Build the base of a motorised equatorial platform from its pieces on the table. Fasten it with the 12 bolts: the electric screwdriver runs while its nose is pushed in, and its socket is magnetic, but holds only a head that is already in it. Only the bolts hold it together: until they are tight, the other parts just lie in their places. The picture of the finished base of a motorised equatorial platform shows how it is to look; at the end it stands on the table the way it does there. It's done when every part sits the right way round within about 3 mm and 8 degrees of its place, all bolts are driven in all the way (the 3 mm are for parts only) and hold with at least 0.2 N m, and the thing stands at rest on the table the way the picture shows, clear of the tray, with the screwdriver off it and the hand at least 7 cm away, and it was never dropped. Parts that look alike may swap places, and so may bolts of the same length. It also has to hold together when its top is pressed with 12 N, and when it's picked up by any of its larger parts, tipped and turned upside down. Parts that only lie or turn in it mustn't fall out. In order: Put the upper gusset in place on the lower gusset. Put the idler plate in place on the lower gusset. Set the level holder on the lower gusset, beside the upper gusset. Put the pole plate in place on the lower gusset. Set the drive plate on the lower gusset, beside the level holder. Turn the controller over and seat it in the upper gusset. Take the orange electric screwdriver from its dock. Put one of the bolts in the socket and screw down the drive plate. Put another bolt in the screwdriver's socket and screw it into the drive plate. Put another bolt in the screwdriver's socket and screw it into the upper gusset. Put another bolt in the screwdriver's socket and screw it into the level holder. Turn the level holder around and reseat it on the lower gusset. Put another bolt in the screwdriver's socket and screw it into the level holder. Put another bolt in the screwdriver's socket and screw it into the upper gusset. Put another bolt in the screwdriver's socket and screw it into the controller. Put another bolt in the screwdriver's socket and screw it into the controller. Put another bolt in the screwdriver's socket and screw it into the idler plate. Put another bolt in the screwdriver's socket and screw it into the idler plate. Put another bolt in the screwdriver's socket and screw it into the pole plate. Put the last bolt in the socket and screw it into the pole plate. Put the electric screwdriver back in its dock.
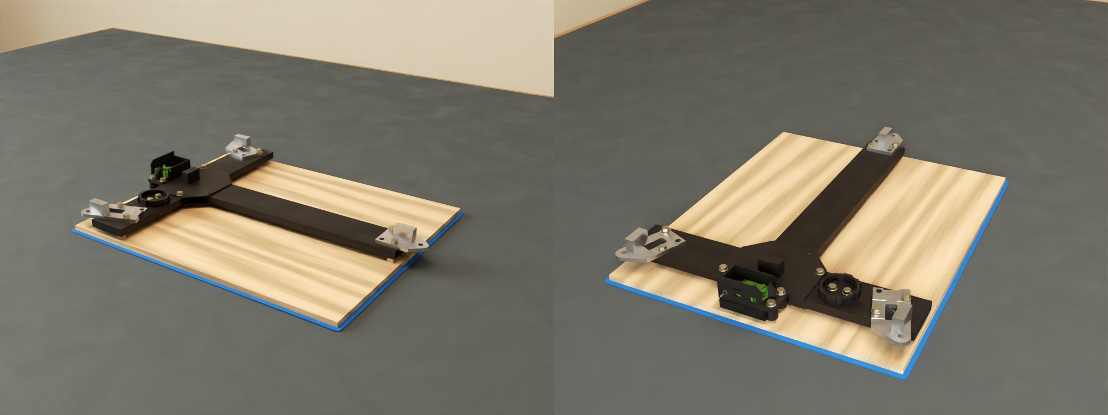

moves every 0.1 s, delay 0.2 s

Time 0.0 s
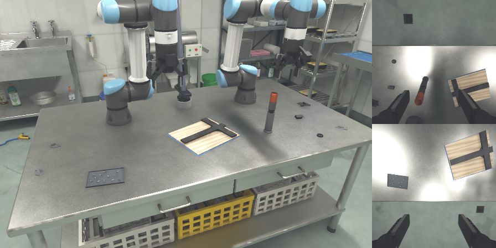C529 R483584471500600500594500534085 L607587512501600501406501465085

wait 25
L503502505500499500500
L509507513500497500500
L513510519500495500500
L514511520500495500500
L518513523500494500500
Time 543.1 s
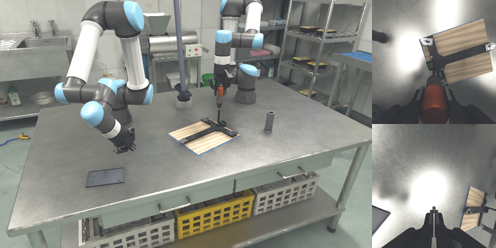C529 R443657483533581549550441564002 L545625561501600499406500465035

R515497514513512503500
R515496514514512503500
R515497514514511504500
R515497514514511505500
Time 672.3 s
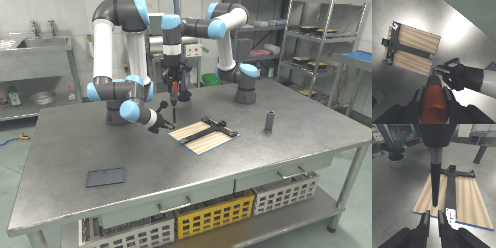C529 R483651520552559563577500436015 L487604523502600499444500417035

R467504472488492505500 L523498492500527500500
R465507470487491506500 L523500492500526500500
R464508470486491506500 L521503492500524500500
R465509470486491506500 L514509495500516500500
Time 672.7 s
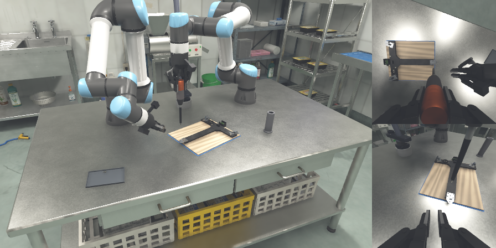C529 R470649508544568558582497442015 L495602519501600499419500441035

R466510470486491507500 L507517498499508500500
R467510469486491507500 L503521500500504499500
R466509468485491507500 L501520500
R466509469485491506500 L499520500
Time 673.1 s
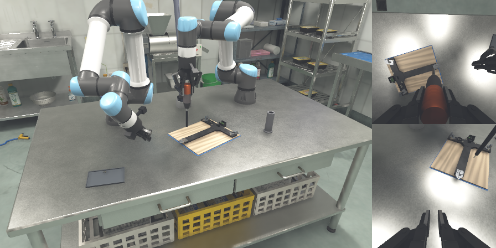C529 R455653495531582548589493454015 L502607517500600498407500464035

R467509469485491506500 L499521501
R468508470486491507500 L499517501
R467507470486491507500 L499513501
R467508471486491506500 L500506500
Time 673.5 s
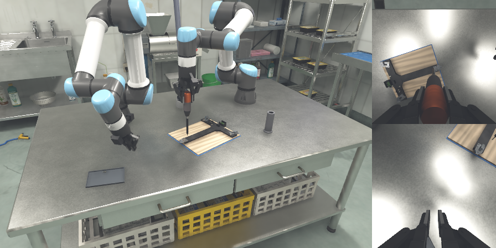C529 R440657481518593532594493468015 L502617517501600499406501465035

R467508472486491506500 L500501500
R471507476487493506500
R477505480489494505505
R481504484491495504500
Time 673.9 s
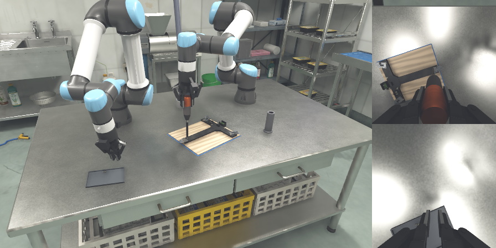C529 R425661468507599515598496482015 L502620517501600499406500465035

R485503487493496503500
R491502492
R496501497498499501500
hold
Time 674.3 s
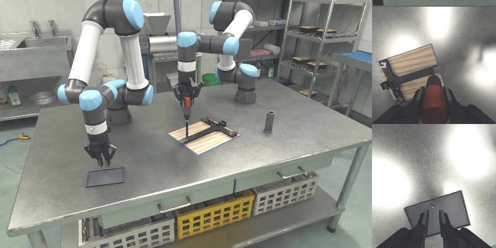C529 R416662461501600502600499490020 L502620517501600499406500465035

hold
hold
hold
hold
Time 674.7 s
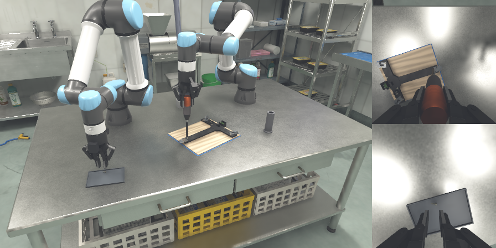C529 R415662460500600500600500491020 L502620517501600499406500465035

hold
hold
hold
hold
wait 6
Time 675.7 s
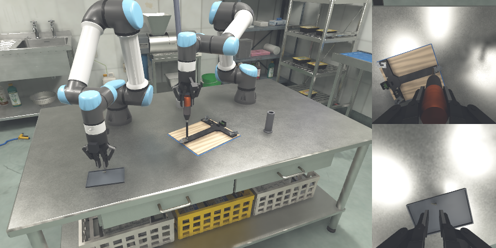C529 R415662460500600500600500491020 L502620517501600499406500465035

hold
hold
hold
hold
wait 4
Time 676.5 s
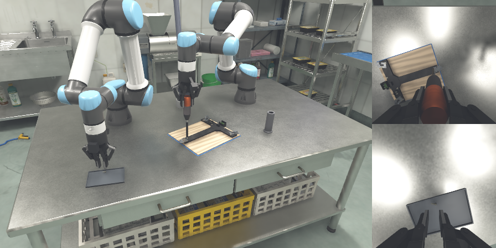C529 R415662460500600500600500491020 L502620517501600499406500465035

hold
hold
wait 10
R500503500 L500500500
R500509500 L500502500
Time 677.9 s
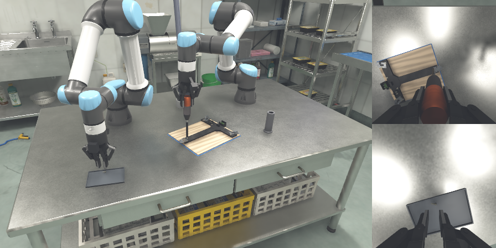C529 R415662460500600500600500491020 L502620517501600499406500465035

R500513501 L500503499
R501515501 L499502499
R501514500 L500501500
R500510500500500500494 L500501500
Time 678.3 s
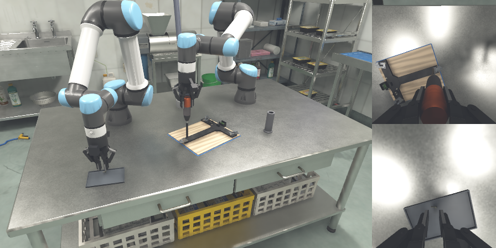C529 R415666460500600500600500491020 L502621517501600499406501465035

R499506500 L500501500
R500502500500500500495 L500502500
L500502500
R500500500499500500496
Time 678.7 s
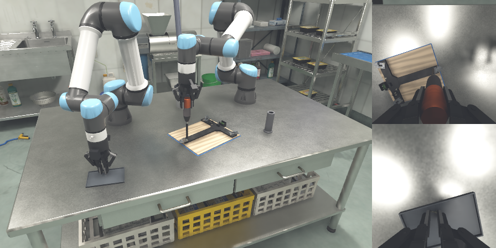C529 R415671460500600501600500491013 L502622517501600499406500465035

L500500500
hold
R501500497
R502499493
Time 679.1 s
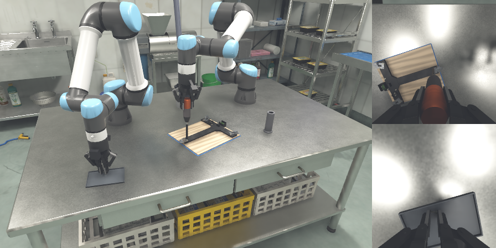C529 R415671460500600500600500491013 L502623517501600499406500465035

R502499490
R501500490500500500515
R501500493500500500507
R501500497
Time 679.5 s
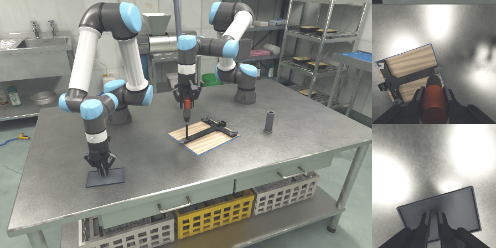C529 R416670457500600500600500491013 L502623517501600499406500465035

hold
hold
R500496500500501500500
R500491500500502500500
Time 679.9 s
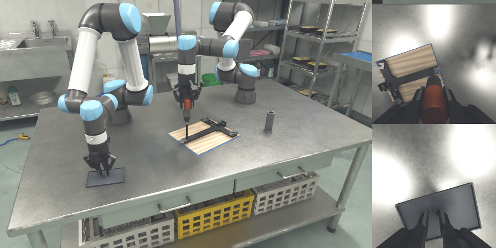C529 R416670456500600500600500491020 L502623517501600499406500465035

R500490500500506500500
R499495500500511500500
R499499501501515500500
R499499501501517500500
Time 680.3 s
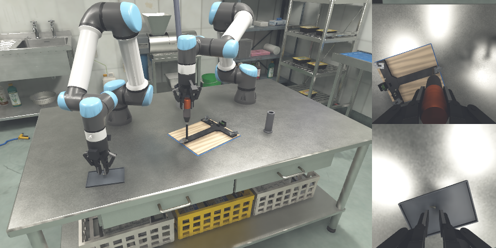C529 R416667456500600500599500484020 L502623517501600499406500465035

R499499501500517500500
R499499501500518500497
R499499501500519500507
R499498500500519500500
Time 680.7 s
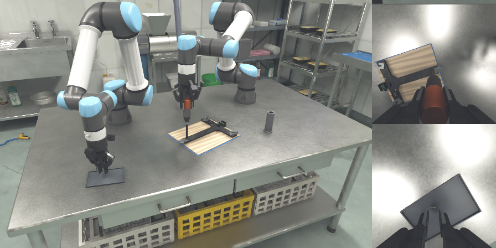C529 R416667456500600500591500459019 L502623517501600499406500465035

R499498500500518500500
R499499501500518500500
R499499501500518500500
R499499501500519500500
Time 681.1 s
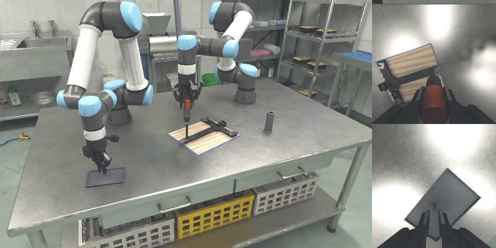C529 R415666457500600500576500435017 L502623517501600499406500465035

R499499501500519500500
R499499501500519500500
R499499500500518500500
R499499500500518500500
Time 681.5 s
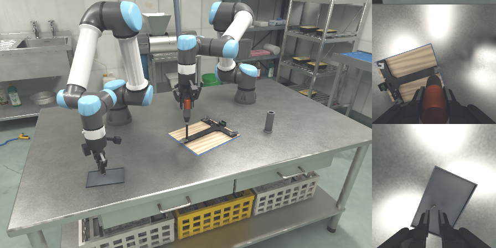C529 R415666457500600500557500418017 L502623517501600499406500465035

R499499501500518500500
R499498501500518500500
R499498501500518500500
R499499501500518500500
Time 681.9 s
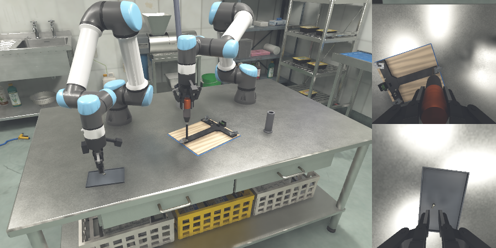C529 R415665457500600500528500404017 L502623517501600499406500465035

R500499501500516500500
R500499500500513500494
R499499500500510500500
R499500500500509500500
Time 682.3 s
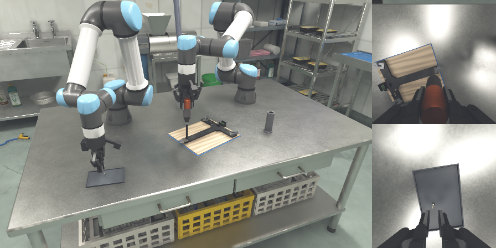C529 R415665458500600500502500400017 L502623517501600499406500465035

R500500500500506500500
hold
hold
R500499500500500500500
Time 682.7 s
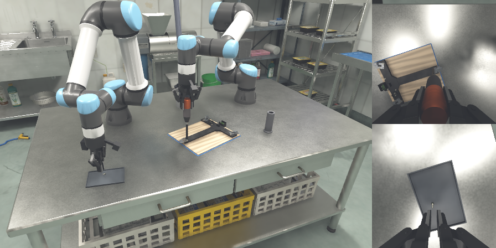C529 R414665457500600500491500400011 L502623517501600499406500465035

hold
R500500500
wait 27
R500504501500499500500 L500502500
R499508502500498500500 L500504500
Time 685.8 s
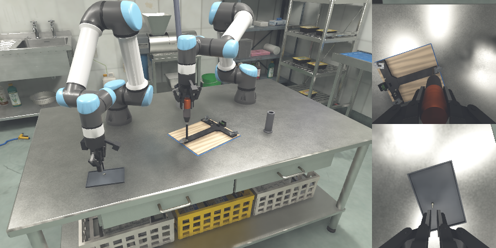C529 R415665458500600500491500400011 L502623517501600499406500465035

R499510502500498500500 L500504500
R500510501500498500500 L500505500
R500510501
R500508501
